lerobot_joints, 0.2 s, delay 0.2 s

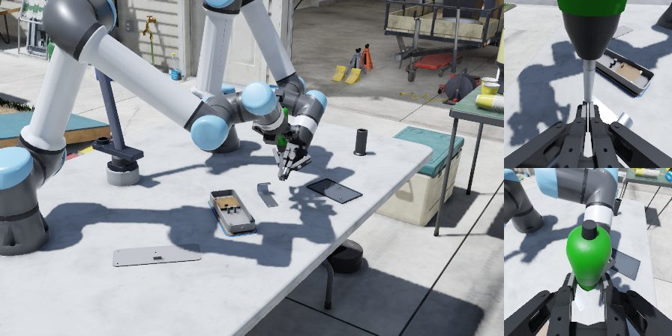R joints 27 24 99 137 39 -74, 479 155 212, -21 76 -61, 96 29 2, 31. L joints -16 10 141 139 35 76, 474 194 85, 11 -82 -57, -99 -13 1, 2. Camera 1243 -1134 758, -51 76 -40, 83 56 2
{"right_j1.pos": 26.9, "right_j2.pos": 24.2, "right_j3.pos": 99.2, "right_j4.pos": 137.2, "right_j5.pos": 38.6, "right_j6.pos": -73.6, "right_grip.pos": 37, "left_j1.pos": -15.9, "left_j2.pos": 9.9, "left_j3.pos": 140.5, "left_j4.pos": 138.8, "left_j5.pos": 35.5, "left_j6.pos": 75.9, "left_grip.pos": 2}

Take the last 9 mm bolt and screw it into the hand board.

{"right_j1.pos": 27.3, "right_j2.pos": 23.7, "right_j3.pos": 100.5, "right_j4.pos": 141.1, "right_j5.pos": 40.0, "right_j6.pos": -69.1, "right_grip.pos": 25, "left_j1.pos": -16.0, "left_j2.pos": 9.8, "left_j3.pos": 140.6, "left_j4.pos": 138.6, "left_j5.pos": 35.3, "left_j6.pos": 75.8, "left_grip.pos": 0}
